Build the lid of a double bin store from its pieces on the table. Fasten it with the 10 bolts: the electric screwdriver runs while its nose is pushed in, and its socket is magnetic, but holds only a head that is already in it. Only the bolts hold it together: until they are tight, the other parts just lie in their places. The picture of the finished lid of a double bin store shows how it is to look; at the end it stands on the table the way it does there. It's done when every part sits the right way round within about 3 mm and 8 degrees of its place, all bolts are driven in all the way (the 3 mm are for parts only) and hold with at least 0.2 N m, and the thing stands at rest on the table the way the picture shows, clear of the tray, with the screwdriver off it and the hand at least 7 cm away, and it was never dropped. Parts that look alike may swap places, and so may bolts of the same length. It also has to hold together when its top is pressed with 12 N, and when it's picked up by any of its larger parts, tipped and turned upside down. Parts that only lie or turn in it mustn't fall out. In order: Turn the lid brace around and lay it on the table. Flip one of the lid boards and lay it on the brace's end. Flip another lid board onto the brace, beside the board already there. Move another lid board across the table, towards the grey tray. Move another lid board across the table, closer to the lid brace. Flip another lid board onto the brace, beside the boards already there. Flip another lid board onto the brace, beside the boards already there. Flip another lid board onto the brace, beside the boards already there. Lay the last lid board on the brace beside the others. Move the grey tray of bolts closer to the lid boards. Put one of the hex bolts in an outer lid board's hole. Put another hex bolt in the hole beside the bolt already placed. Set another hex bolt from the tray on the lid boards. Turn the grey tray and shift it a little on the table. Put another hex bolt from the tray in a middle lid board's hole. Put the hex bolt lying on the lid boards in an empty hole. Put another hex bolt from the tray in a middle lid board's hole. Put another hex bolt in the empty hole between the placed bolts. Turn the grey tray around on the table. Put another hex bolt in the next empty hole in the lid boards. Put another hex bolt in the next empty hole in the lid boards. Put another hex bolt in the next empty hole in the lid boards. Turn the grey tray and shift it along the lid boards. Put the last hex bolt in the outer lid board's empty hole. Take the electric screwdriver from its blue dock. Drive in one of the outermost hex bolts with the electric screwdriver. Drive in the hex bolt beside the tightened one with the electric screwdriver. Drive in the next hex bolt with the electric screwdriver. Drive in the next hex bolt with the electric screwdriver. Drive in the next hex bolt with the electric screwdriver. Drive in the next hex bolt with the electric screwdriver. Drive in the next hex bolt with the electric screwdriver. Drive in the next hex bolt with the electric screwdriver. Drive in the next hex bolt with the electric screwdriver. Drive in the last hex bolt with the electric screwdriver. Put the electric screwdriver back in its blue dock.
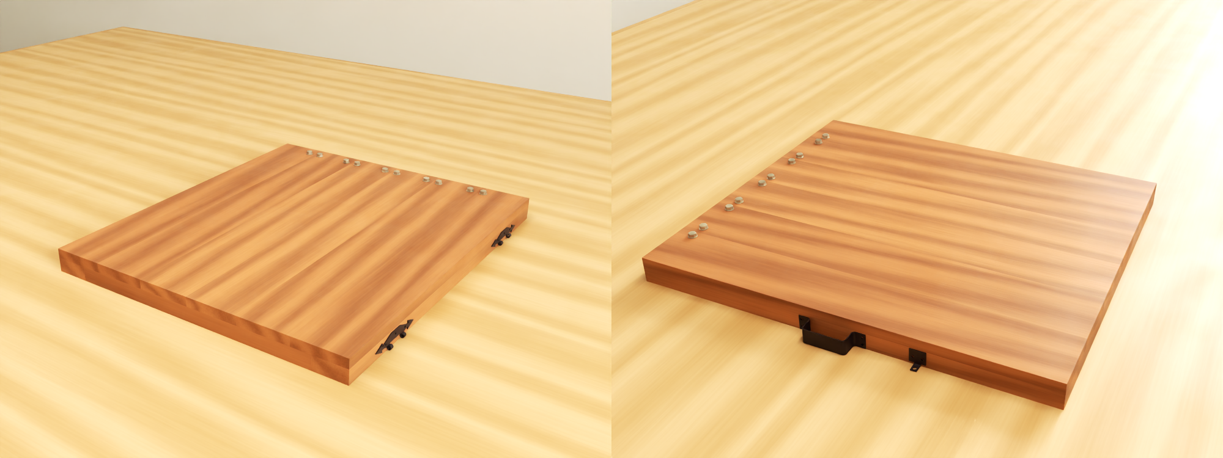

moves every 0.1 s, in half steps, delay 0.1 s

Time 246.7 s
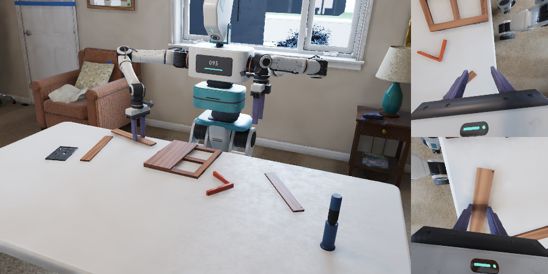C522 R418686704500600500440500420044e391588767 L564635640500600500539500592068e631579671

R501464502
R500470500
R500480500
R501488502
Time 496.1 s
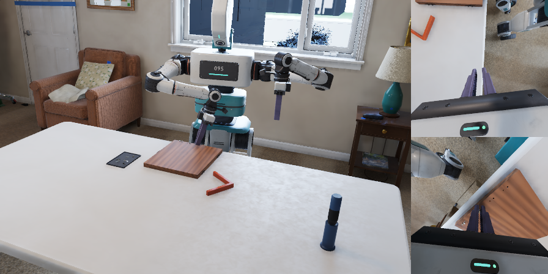C522 R496684686470595493522499402006e442606689 L587634650500600499520501598016e645597688

hold
hold
hold
hold
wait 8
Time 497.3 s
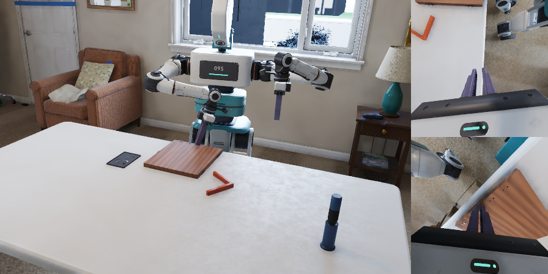C522 R496684686470595493522499402006e442606689 L587634650500600499520501598016e645597688

hold
hold
hold
hold
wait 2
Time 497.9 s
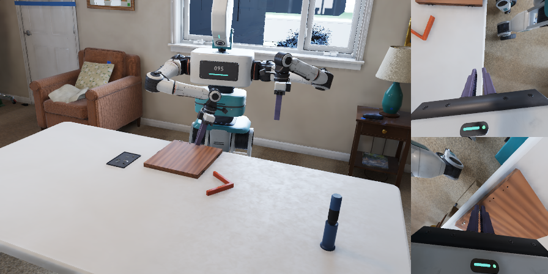C522 R496684686470595493522499402006e442606689 L587634650500600499520501598016e645597688

R498506500500500502515
R498506500500500502505
hold
hold
hold
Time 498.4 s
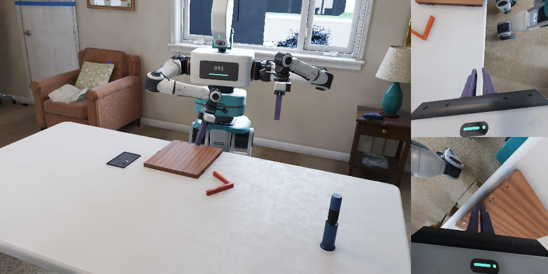C522 R496684686470595493522499402006e443606689 L587634650500600499520501598016e645597688

hold
hold
hold
R500504502
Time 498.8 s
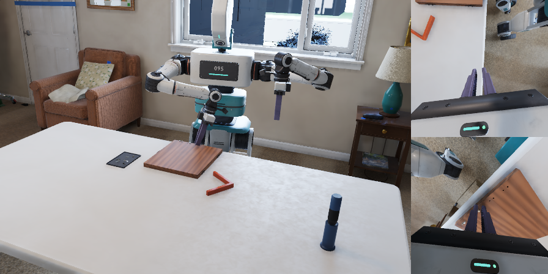C522 R496684686470595493522499402011e443606689 L587634650500600499520501598016e645597688

R500500502
R498492500
R493476497499502496500
R482466491498504490503
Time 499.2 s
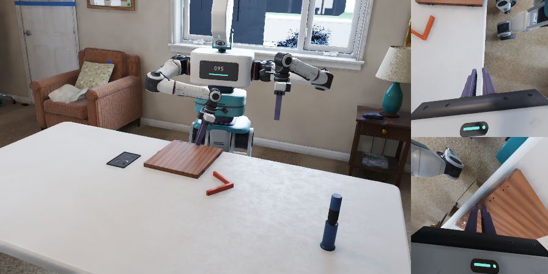C522 R496683686470595493522500402011e441605689 L587634650500600499520501598016e645597688

R462476481497508484500
R442492473495514476500
R426502466492518469500
R418508465491520465500
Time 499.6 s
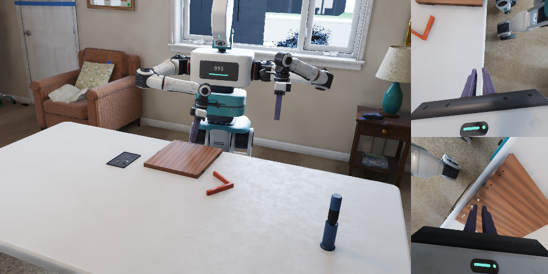C522 R486679681484598492513494401014e419603702 L587634650499600499520501598016e645597688

R420508465491520465500
R424508464492518467500
R426510464492518469500
R426510464492520467500
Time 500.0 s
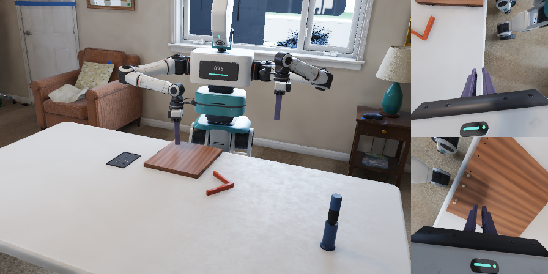C522 R470680674506599486498487401014e402605721 L587634650499600499520501598016e645597688

R421506458491520465500
R416504455491520465500
R418502455492520467500
R421502458492518467500
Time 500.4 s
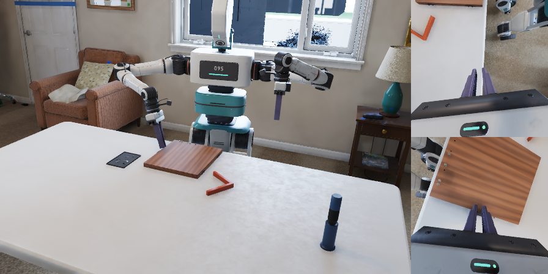C522 R452682665529593478479484404014e392606742 L587634650499600499520501598016e645597688

R421502460492518467500
R421500460492520467500
R418502457490520467500
R416504455489520465500
